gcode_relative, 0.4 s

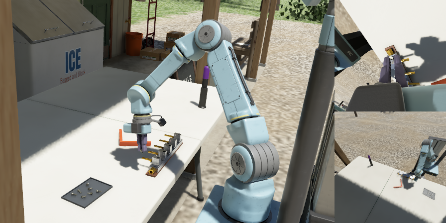R 457 -98 104, -20 22 -95, 93 -26 -26, 8. Base. Camera -12 1024 720, 31 -88 -36, -93 -36 9

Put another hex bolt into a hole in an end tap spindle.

G91 G1 X-36.9 Y-55.9 Z-14.5 A14.7 B-13.1 C5.8 S0.0
